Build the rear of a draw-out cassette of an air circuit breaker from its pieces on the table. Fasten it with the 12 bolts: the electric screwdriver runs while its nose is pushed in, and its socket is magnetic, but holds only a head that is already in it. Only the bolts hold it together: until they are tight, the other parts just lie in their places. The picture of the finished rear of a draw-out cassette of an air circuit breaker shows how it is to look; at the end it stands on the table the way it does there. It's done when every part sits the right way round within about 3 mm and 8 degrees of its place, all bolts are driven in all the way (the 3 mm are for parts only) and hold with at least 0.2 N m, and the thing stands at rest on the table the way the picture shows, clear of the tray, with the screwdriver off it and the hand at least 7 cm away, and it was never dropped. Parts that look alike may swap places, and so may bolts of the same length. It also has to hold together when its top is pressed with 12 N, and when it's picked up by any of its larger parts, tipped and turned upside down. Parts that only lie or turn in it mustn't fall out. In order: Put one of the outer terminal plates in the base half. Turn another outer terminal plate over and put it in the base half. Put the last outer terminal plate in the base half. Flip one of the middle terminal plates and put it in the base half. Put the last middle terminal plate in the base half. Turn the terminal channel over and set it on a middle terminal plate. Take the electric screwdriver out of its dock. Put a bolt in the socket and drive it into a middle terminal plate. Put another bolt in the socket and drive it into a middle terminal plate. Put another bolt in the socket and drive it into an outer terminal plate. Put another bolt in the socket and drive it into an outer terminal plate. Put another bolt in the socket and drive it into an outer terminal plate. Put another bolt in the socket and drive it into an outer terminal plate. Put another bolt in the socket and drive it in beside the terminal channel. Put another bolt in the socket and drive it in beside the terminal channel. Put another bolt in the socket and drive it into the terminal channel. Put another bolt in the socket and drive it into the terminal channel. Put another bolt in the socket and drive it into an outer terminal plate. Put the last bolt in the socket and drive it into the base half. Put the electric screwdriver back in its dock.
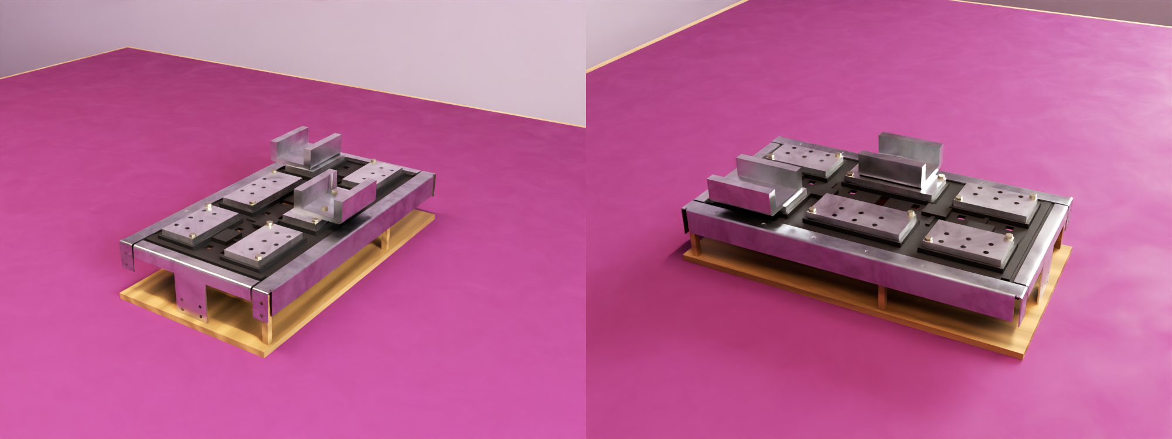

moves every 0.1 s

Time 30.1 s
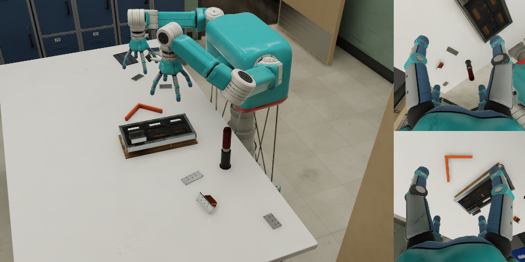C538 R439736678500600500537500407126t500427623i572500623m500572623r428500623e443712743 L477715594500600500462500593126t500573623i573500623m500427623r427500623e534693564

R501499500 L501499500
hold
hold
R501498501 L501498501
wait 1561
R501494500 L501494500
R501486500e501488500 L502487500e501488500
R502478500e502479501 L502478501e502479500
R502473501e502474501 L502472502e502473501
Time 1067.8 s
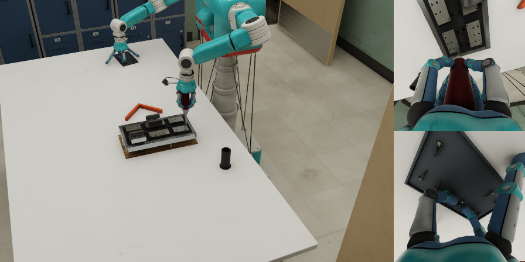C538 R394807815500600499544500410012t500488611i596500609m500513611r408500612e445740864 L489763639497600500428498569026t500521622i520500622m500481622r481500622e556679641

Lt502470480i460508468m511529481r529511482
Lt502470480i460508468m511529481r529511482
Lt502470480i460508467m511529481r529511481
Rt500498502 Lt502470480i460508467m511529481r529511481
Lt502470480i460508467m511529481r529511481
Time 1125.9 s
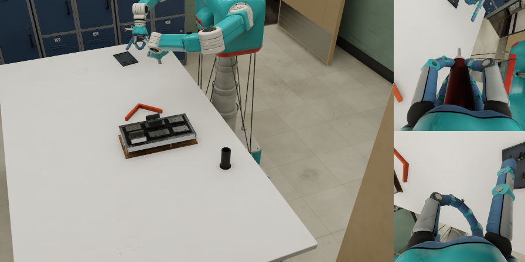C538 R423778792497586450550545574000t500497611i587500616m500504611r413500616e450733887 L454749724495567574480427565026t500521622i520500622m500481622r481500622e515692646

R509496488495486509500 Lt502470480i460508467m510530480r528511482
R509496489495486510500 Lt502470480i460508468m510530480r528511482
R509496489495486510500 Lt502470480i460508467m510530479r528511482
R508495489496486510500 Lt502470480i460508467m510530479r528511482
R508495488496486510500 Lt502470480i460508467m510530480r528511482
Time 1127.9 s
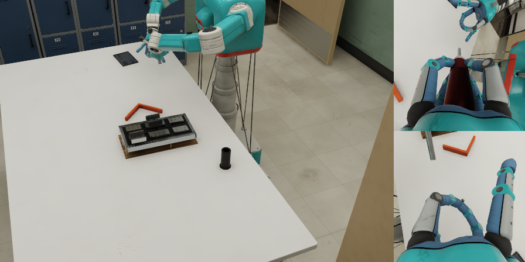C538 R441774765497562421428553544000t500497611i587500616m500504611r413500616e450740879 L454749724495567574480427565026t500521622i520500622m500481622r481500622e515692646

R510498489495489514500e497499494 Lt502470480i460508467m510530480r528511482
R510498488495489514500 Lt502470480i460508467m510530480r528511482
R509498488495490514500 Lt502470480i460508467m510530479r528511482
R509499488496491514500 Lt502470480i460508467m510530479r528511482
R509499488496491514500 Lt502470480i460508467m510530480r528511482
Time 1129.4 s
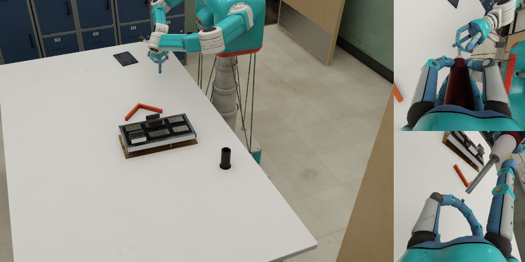C538 R452774749499543410400500502000t500497611i587500616m500504611r413500616e449744869 L454749724495567574480427565026t500521622i520500622m500481622r481500622e515692646

Lt502470480i460508467m510530480r528511482
Lt502470480i460508467m510530480r528511482
Lt502470480i460508467m510530480r528511482
Lt502470480i460508467m510530480r528511482
Lt502470480i460508467m510530480r528511482
Lt502470480i460508467m510530480r528511482
Lt502470480i460508467m510530480r528511482
Lt502470480i460508467m510530480r528511482
Lt502470480i460508467m510530480r528511482
Lt502470480i460508467m510530480r528511482
Lt502470480i460508467m510530480r528511482
Lt502470480i460508467m510530480r528511482
Lt502470480i460508467m510530479r528511482
Lt502470480i460508467m510530479r528511482
Lt502470480i460508467m510530480r528511482
Lt502470480i460508467m510530480r528511482
Lt502470480i460508467m510530480r528511482
Lt502470480i460508467m510530480r528511482
Lt502470480i460508467m510530480r528511482
Lt502470480i460508467m510530480r528511482
Lt502470480i460508467m510530480r528511482
Lt502470480i460508467m510530480r528511482
Lt502470480i460508467m510530480r528511482
Lt502470480i460508467m510530480r528511482
Lt502470480i460508467m510530480r528511482
Lt502470480i460508467m510530480r528511482
Lt502470480i460508467m510530480r528511482
Lt502470480i460508467m510530480r528511482
Lt502470480i460508467m510530480r528511482
Lt502470480i460508467m510530480r528511482
Lt502470480i460508467m510530480r528511482
Lt502470480i460508467m510530480r528511482
Lt502470480i460508467m510530480r528511482
Lt502470480i460508467m510530480r528511482
Lt502470480i460508467m510530480r528511482
Lt502470480i460508467m510530480r528511482
Lt502470480i460508467m510530480r528511482
Lt502470480i460508467m510530479r528511482
Lt502470480i460508467m510530479r528511482
Lt502470480i460508467m510530480r528511482
Lt502470480i460508467m510530480r528511482
Lt502470480i460508467m510530480r528511482
Lt502470480i460508467m510530480r528511482
Lt502470480i460508467m510530480r528511482
Lt502470480i460508467m510530480r528511482
Lt502470480i460508467m510530480r528511482
Lt502470480i460508467m510530480r528511482
Lt502470480i460508467m510530480r528511482
Lt502470480i460508467m510530480r528511482
Lt502470480i460508467m510530480r528511482
Lt502470480i460508467m510530480r528511482
Lt502470480i460508467m510530480r528511482
Lt502470480i460508467m510530480r528511482
Lt502470480i460508467m510530480r528511482
Lt502470480i460508467m510530480r528511482
Lt502470480i460508467m510530480r528511482
Lt502470480i460508467m510530480r528511482
Lt502470480i460508467m510530480r528511482
Lt502470480i460508467m510530480r528511482
Lt502470480i460508467m510530480r528511482
Lt502470480i460508467m510530480r528511482
Lt502470480i460508467m510530479r528511482
Lt502470480i460508467m510530479r528511482
Lt502470480i460508467m510530480r528511482
Lt502470480i460508467m510530480r528511482
Lt502470480i460508467m510530480r528511482
Lt502470480i460508467m510530480r528511482
Lt502470480i460508467m510530480r528511482
Lt502470480i460508467m510530480r528511482
Lt502470480i460508467m510530480r528511482
Lt502470480i460508467m510530480r528511482
Lt502470480i460508467m510530480r528511482
Lt502470480i460508467m510530480r528511482
Lt502470480i460508467m510530480r528511482
Lt502470480i460508467m510530480r528511482
Lt502470480i460508467m510530480r528511482
Lt502470480i460508467m510530480r528511482
Lt502470480i460508467m510530480r528511482
Lt502470480i460508467m510530480r528511482
Lt502470480i460508467m510530480r528511482
R501497500i502500498m500498498r498500498 Lt502470480i460508467m510530480r528511482
R501496498i503500498m500498499r497500498 Lt502470480i460508467m510530480r528511482
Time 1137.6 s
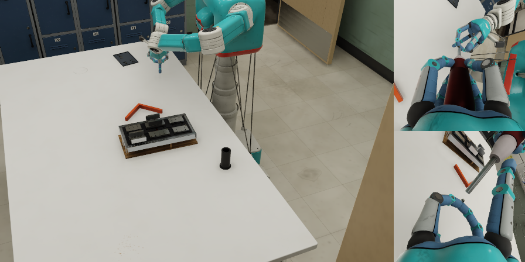C538 R452774749499544410400500502000t500497611i587500616m500504611r413500616e449744869 L454749724495567574480427565026t500521622i520500622m500481622r481500622e515692646

R501495496501499499500t500502499i504500497m500499499r496500497 Lt502470480i460508467m510530480r528511482
R502494496t500501499 Lt502470480i460508467m510530480r528511482
R502494497i504500497r496500497 Lt502470480i460508467m510530480r528511482
R502495498 Lt502470480i460508467m510530480r528511482
R502496499i502500498r498500498 Lt502470480i460508467m510530479r528511482
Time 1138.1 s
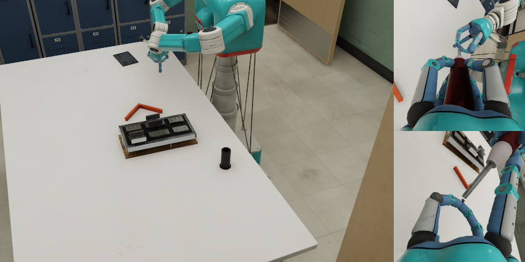C538 R452772747500544410400501501000t500497611i591500613m500504611r409500613e447743867 L454749724495567574480427565026t500521622i520500622m500481622r481500622e515692646

R501497499i502500498m500499500r498500498 Lt502470480i460508467m510530479r528511482
R501497499 Lt502470480i460508467m510530480r528511482
Lt502470480i460508467m510530480r528511482
R502498499 Lt502470480i460508467m510530480r528511482
Lt502470480i460508467m510530480r528511482
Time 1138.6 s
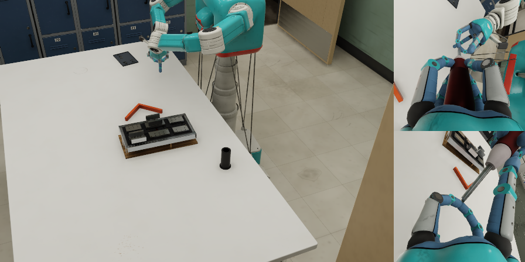C538 R453771747500544410400501501000t500496611i590500614m500504611r410500614e447743867 L454749724495567574480427565026t500521622i520500622m500481622r481500622e515692646

R501498499501500500500i504500497r496500497 Lt502470480i460508467m510530480r528511482
R500498500503500500500 Lt502470480i460508467m510530480r528511482
R500498500504500500500 Lt502470480i460508467m510530480r528511482
R501498500504499501500 Lt502470480i460508467m510530480r528511482
R501498500504499501500 Lt502470480i460508467m510530480r528511482
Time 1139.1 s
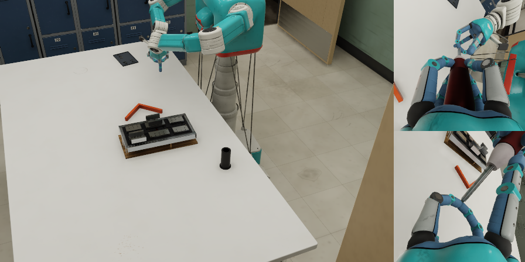C538 R453772746500549413400501500000t500496611i594500611m500504611r406500611e446741865 L454749724495567574480427565026t500521622i520500622m500481622r481500622e515692646

R501498500504500501500 Lt502470480i460508467m510530480r528511482
R501498500505500501500 Lt502470480i460508467m510530480r528511482
R501498500505499501500 Lt502470480i460508467m510530480r528511482
R501497500505499501500 Lt502470480i460508467m510530480r528511482
R501497500504500500500 Lt502470480i460508467m510530479r528511482
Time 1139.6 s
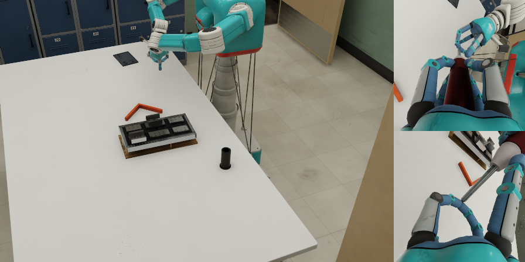C538 R453772746500556417400499499000t500496611i594500611m500504611r406500611e443737862 L454749724495568574480427566026t500521622i520500622m500481622r481500622e515692646

R501497500503500500500 Lt502470480i460508467m510530480r528511482
R501497500502500500500 Lt502470480i460508467m510530480r528511482
R501497501502500501500 Lt502470480i460508467m510530480r528511482
Lt502470480i460508467m510530480r528511482
R501497501 Lt502470480i460508467m510530480r528511482
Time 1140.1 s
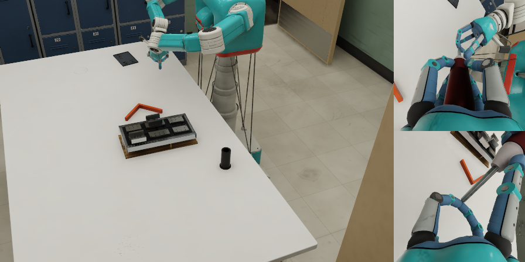C538 R453771747500560420400499499000t500496611i594500611m500504611r406500611e442735861 L454749724495567574480427565026t500521622i520500622m500481622r481500622e515692646

Lt502470480i460508467m510530480r528511482
Lt502470480i460508467m510530480r528511482
Lt502470480i460508467m510530480r528511482
R501498499 Lt502470480i460508467m510530480r528511482
Lt502470480i460508467m510530480r528511482
Lt502470480i460508467m510530480r528511482
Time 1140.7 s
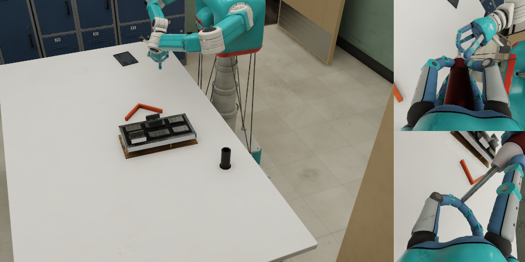C538 R453771746500560420400499499000t500496611i594500611m500504611r406500611e442735861 L454749724495567574480427565026t500521622i520500622m500481622r481500622e515692646

R500498500 Lt502470480i460508467m510530480r528511482
Lt502470480i460508467m510530480r528511482
R500497500 Lt502470480i460508467m510530480r528511482
Lt502470480i460508467m510530480r528511482
R501498501 Lt502470480i460508467m510530480r528511482
R501499502 Lt502470480i460508467m510530480r528511482
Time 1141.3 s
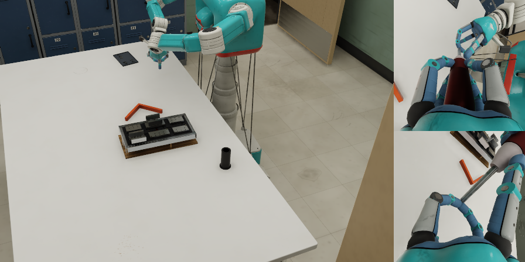C538 R452771746500560420400499499000t500496611i594500611m500504611r406500611e442735861 L454749724495567574480427565026t500521622i520500622m500481622r481500622e515692646

R501499503 Lt502470480i460508467m510530480r528511482
R500500503499500500500 Lt502470480i460508467m510530480r528511482
R500500503 Lt502470480i460508467m510530480r528511482
R501501504499500500500 Lt502470480i460508467m510530480r528511482
R501501505 Lt502470480i460508467m510530480r528511482
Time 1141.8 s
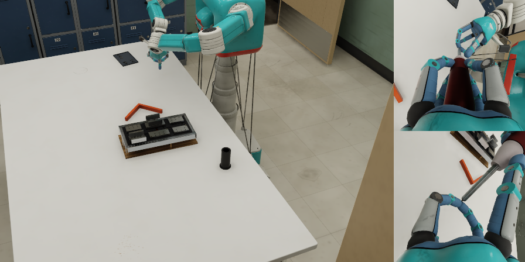C538 R452772747500559419400499499000t500496612i594500611m500505612r406500611e442736862 L454749724495567574480427565026t500521622i520500622m500481622r481500622e515692646

R500501505m500499499 Lt502470480i460508467m510530480r528511482
R500501505 Lt502470480i460508467m510530480r528511482
R501502504t500501499m500498498 Lt502470480i460508467m510530480r528511482
R501501502 Lt502470480i460508467m510530480r528511482
Rm500498499 Lt502470480i460508467m510530480r528511482
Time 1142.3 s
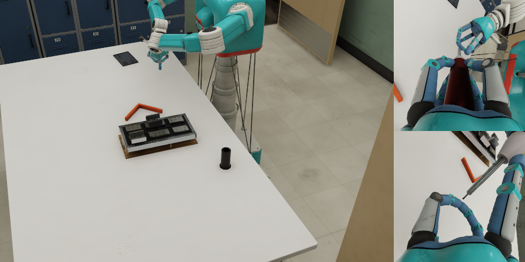C538 R452773750500559419400499499000t500496611i594500611m500505611r406500611e443736865 L454749724495567574480427565026t500521622i520500622m500481622r481500622e515692646

Lt502470480i460508467m510530480r528511482
Rm500498499 Lt502470480i460508467m510530480r528511482
Lt502470480i460508467m510530480r528511482
Lt502470480i460508467m510530480r528511482
Lt502470480i460508467m510530480r528511482
Lt502470480i460508467m510530480r528511482
Lt502470480i460508467m510530480r528511482
Lt502470480i460508467m510530480r528511482
Lt502470480i460508467m510530480r528511482
Lt502470480i460508467m510530480r528511482
Lt502470480i460508467m510530480r528511482
Lt502470480i460508467m510530480r528511482
Lt502470480i460508467m510530480r528511482
Lt502470480i460508467m510530480r528511482
Lt502470480i460508467m510530480r528511482
Lt502470480i460508467m510530480r528511482
Lt502470480i460508467m510530480r528511482
Lt502470480i460508467m510530480r528511482
Lt502470480i460508467m510530480r528511482
Lt502470480i460508467m510530480r528511482
Lt502470480i460508467m510530480r528511482
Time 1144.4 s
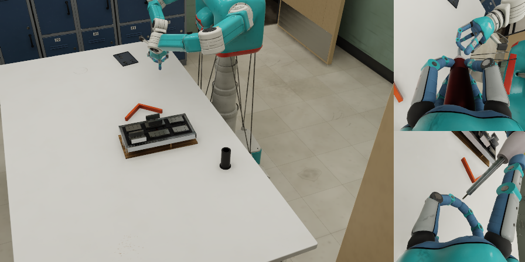C538 R452773749500559419400499499000t500496611i594500611m500505612r406500611e443736865 L454749724495567574480427565026t500521622i520500622m500481622r481500622e515692646

Lt502470480i460508467m510530480r528511482
Lt502470480i460508467m510530480r528511482
Lt502470480i460508467m510530480r528511482
Lt502470480i460508467m510530480r528511482
Lt502470480i460508467m510530480r528511482
Lt502470480i460508467m510530480r528511482
Lt502470480i460508467m510530480r528511482
Lt502470480i460508467m510530480r528511482
Lt502470480i460508467m510530480r528511482
Lt502470480i460508467m510530480r528511482
Lt502470480i460508467m510530480r528511482
Lt502470480i460508467m510530480r528511482
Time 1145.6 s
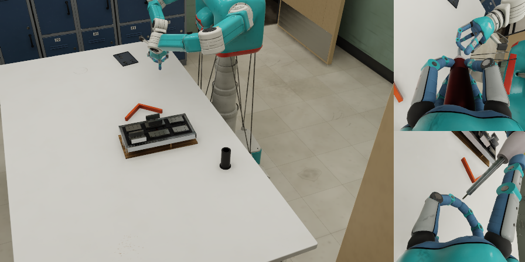C538 R452773749500559419400499499000t500496611i594500611m500505612r406500611e443736865 L454749724495567574480427565026t500521622i520500622m500481622r481500622e515692646

R501498502m500499499 L502497499t502470480i460508467m510530480r528511482
R501496503500500499500t500499500i501500499m500501499r499500499 L502496498t502470480i460508467m510530480r528511482
R499495506501502497500t500494500i502500498m500505500r498500498 L502494494t502470480i460508467m510530480r528511482
R496495511502506493500t500492500m500507500 L502493487498499499500t502470480i460508467m510530480r528511482e506492498
R493496515504512486500i503500497r497500497 L505493478496498497500t502470480i460508467m510530480r528511482
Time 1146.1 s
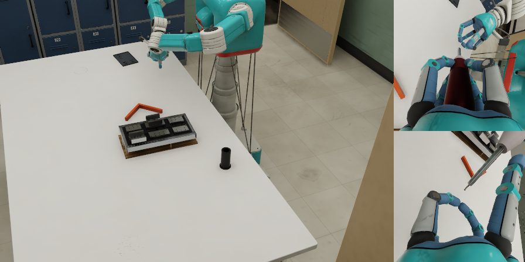C538 R451772752500560420400504503003t500491611i594500611m500508611r406500611e443735867 L455748721495568573479428566026t500521622i520500622m500481622r481500622e517691646

R488497519506518478500t500495500m500505500e501496513 L509493470494497496500t502470480i460508467m510530480r528511482
R484499521508523473500 L511495463492495496500t502470480i460508467m510530480r528511482
R481499521509527470500t500499500 L512496458490494495500t502470480i460508467m510530480r528511482
R480500521509530469500 L512497457489494494500t502470480i460508467m510530480r528511482e520485497
R479502522509532469500e502498509 L512498457488494494500t502470480i460508467m510530480r528511482
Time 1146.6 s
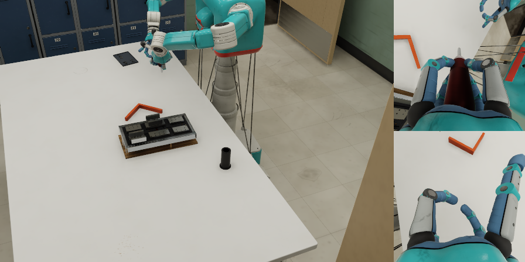C538 R442773763499571429426547548012t500487611i594500611m500513611r406500611e444734874 L460747700496579561467442574026t500521622i520500622m500481622r481500622e527684643

R479502522510533470500 L512497457488494495500t502470480i460508467m510530480r528511482
R479500521510534472500 L513496456489493495500t502470480i460508467m510530480r528511482
R480502521510535473500 L513498456489493495500t502470480i460508467m510530480r528511482
R479501522509536474500 L512498456488493496500t502470480i460508467m510530480r528511482
R480501522509537476500 L512499456488493496500t502470480i460508467m510530480r528511482
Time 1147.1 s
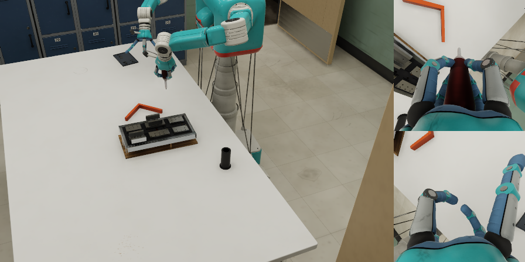C538 R430775776499583444501556583012t500487611i594500611m500513611r406500611e445733877 L466748676497591541452462579026t500521622i520500622m500481622r481500622e537680641

R481502522510538477500 L513498456489492496500t502470480i460508467m510530480r528511482
R480502521510538478500 L513497455489492497500t502470480i460508467m510530480r528511482
R480502521510539480500 L512497455488492497500t502470480i460508467m510530480r528511482
R480504521510541482500 L512498456488492497500t502470480i460508467m510530480r528511482
R479506522510543483500 L513497456489492498500t502470480i460508467m510530480r528511482
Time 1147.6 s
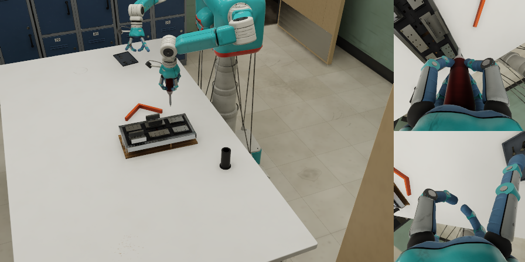C538 R419778788499592460576526560012t500487611i594500611m500513611r406500611e445732877 L472748650498598521439483577026t500521622i520500622m500481622r481500622e544679641

R478508522510544484500 L513498457489492499500t502470480i460508467m510530480r528511482
R477510522510545485500 L512500459489493499500t502470480i460508467m510530480r528511482e506497501
R477512523510547487500 L510503465491494499500t502470480i460508467m510530480r528511482
R477513523511548489500 L507506474493495499500t502470480i460508467m510530480r528511482
R477513523511548491500 L505510483495497499500t502470480i460508467m510530480r528511482
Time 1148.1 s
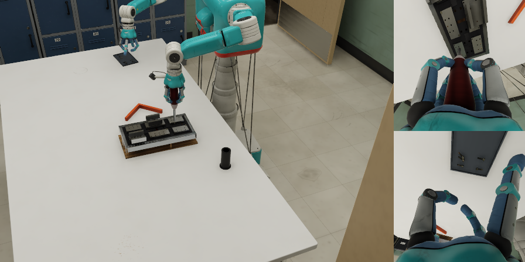C538 R406785801499598480598497480012t500487611i594500611m500513611r406500611e444732874 L478751629499600503429497570026t500521622i520500622m500481622r481500622e548679641

R477513523511548493500 L502512491497499500500t502470480i460508467m510530480r528511482
R478513523510547494500 L501511497t502470480i460508467m510530480r528511482
R481511520509542496500 L501507500t502470480i460508467m510530480r528511482
R486508516507533498500 L501503501t502470480i460508467m510530480r528511482
R490504511505522500500 Lt502470480i460508467m510530480r528511482
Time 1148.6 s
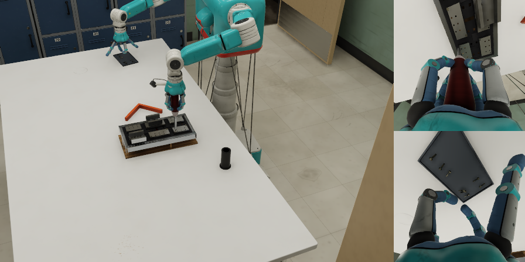C538 R395792813500600497553498415012t500487611i594500611m500513611r406500611e443733869 L478757627499600501428499570026t500521622i520500622m500481622r481500622e547680640

R495502507503512500500 Lt502470480i460508467m510530480r528511482
R498500504501505500500 Lt502470480i460508467m510530480r528511482
Lt502470480i460508467m510530480r528511482
R501498500500500501500 Lt502470480i460508467m510530480r528511482
Lt502470480i460508467m510530480r528511482
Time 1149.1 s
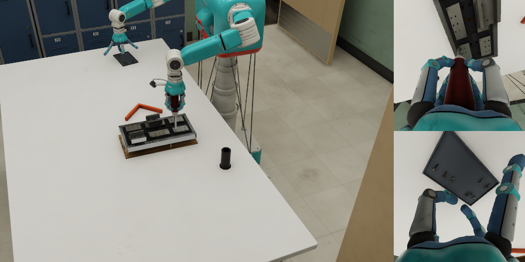C538 R394793814500600500543500410012t500487611i594500611m500513611r406500611e442734868 L478757627499600501428499570026t500521622i520500622m500481622r481500622e547680640

Lt502470480i460508467m510530480r528511482
R501498501 Lt502470480i460508467m510530480r528511482
Lt502470480i460508467m510530480r528511482
Lt502470480i460508467m510530480r528511482
Lt502470480i460508467m510530480r528511482
Lt502470480i460508467m510530480r528511482
Lt502470480i460508467m510530480r528511482
Lt502470480i460508467m510530480r528511482
Lt502470480i460508467m510530480r528511482
Lt502470480i460508467m510530480r528511482
Lt502470480i460508467m510530480r528511482
Lt502470480i460508467m510530480r528511482
Lt502470480i460508467m510530480r528511482
Lt502470480i460508467m510530480r528511482
Lt502470480i460508467m510530480r528511482
Lt502470480i460508467m510530480r528511482
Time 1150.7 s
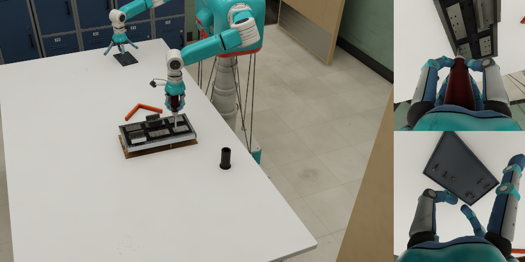C538 R394793814500600500543500410012t500487611i594500611m500513611r406500611e442734868 L478757627499600501428499570026t500521622i520500622m500481622r481500622e547680640

Lt502470480i460508467m510530480r528511482
Lt502470480i460508467m510530480r528511482
Lt502470480i460508467m510530480r528511482
Lt502470480i460508467m510530480r528511482
Lt502470480i460508467m510530480r528511482
Lt502470480i460508467m510530480r528511482
Lt502470480i460508467m510530480r528511482
Lt502470480i460508467m510530480r528511482
Lt502470480i460508467m510530480r528511482
Lt502470480i460508467m510530480r528511482
Lt502470480i460508467m510530480r528511482
Lt502470480i460508467m510530480r528511482
Lt502470480i460508467m510530480r528511482
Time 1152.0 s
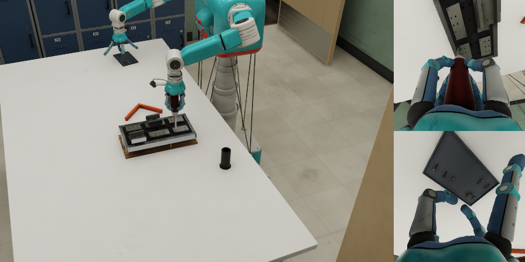C538 R394793814500600500543500410012t500487611i594500611m500513611r406500611e442734868 L478757627499600501428499570026t500521622i520500622m500481622r481500622e547680640

Lt502470480i460508467m510530480r528511482
Lt502470480i460508467m510530480r528511482
Lt502470480i460508467m510530480r528511482
Lt502470480i460508467m510530480r528511482
Lt502470480i460508467m510530480r528511482
Lt502470480i460508467m510530480r528511482
Lt502470480i460508467m510530480r528511482
Lt502470480i460508467m510530480r528511482
Lt502470480i460508467m510530480r528511482
Lt502470480i460508467m510530480r528511482
Lt502470480i460508467m510530480r528511482
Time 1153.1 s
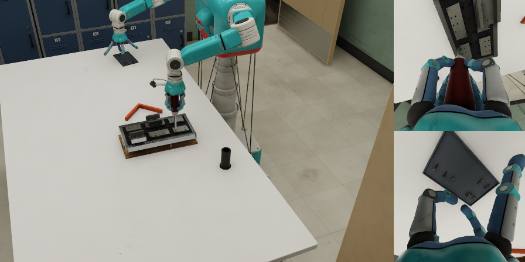C538 R394793814500600500543500410012t500487611i594500611m500513611r406500611e442734868 L478757627499600501428499570026t500521622i520500622m500481622r481500622e547680640

Lt502470480i460508467m510530480r528511482
Lt502470480i460508467m510530480r528511482
Lt502470480i460508467m510530480r528511482
Lt502470480i460508467m510530480r528511482
Lt502470480i460508467m510530480r528511482
Lt502470480i460508467m510530480r528511482
Lt502470480i460508467m510530480r528511482
Lt502470480i460508467m510530480r528511482
Lt502470480i460508467m510530480r528511482
Lt502470480i460508467m510530480r528511482
Lt502470480i460508467m510530480r528511482
Lt502470480i460508467m510530480r528511482
Lt502470480i460508467m510530480r528511482
Lt502470480i460508467m510530480r528511482
Lt502470480i460508467m510530480r528511482
Lt502470480i460508467m510530480r528511482
Lt502470480i460508467m510530480r528511482
Lt502470480i460508467m510530480r528511482
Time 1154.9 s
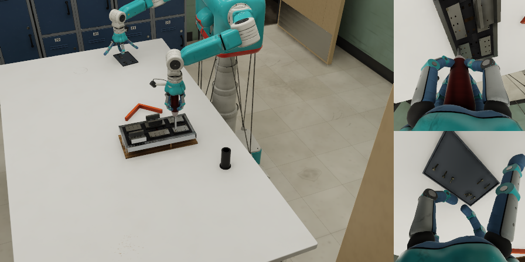C538 R394793814500600500543500410012t500487611i594500611m500513611r406500611e442734868 L478757627499600501428499570026t500521622i520500622m500481622r481500622e547680640

Lt502470480i460508467m510530480r528511482
Lt502470480i460508468m510530480r528511483
Lt502470480i460508468m510530480r528511483
Lt502470480i460508467m510530480r528511482
Lt502470480i460508467m510530480r528511482
Lt502470480i460508467m510530480r528511482
L501498501t502470480i460508467m510530480r528511482
Lt502470480i460508467m510530480r528511482
L500500501t502470480i460508467m510530480r528511482
L500501501t502470480i460508467m510530480r528511482
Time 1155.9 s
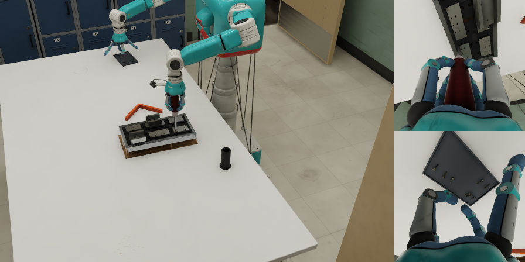C538 R394793814500600500543500410012t500487611i594500611m500513611r406500611e442734868 L478757627499600501428499570026t500521622i520500622m500481622r481500622e546680640

L501500501t502470480i460508467m510530480r528511482
L501499501t502470480i460508467m510530480r528511482
L501500501t502470480i460508467m510530480r528511482
L501501500t502470480i460508467m510530480r528511482
L501498500t502470480i460508467m510530480r528511482
